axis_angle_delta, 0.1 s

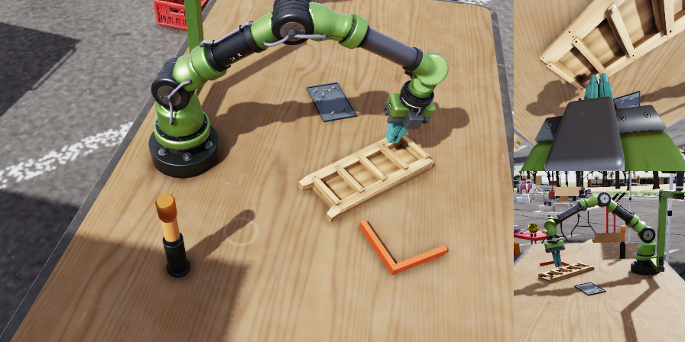R 490 112 77, -14 10 -98, -93 -36 10, 6. Camera 374 -795 888, -16 65 -74, 97 24 1

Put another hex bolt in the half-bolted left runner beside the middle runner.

position: 2.8 -3.5 -0.5; rotation: 0.96 0.29 0.07 11.6; gripper: 0.5
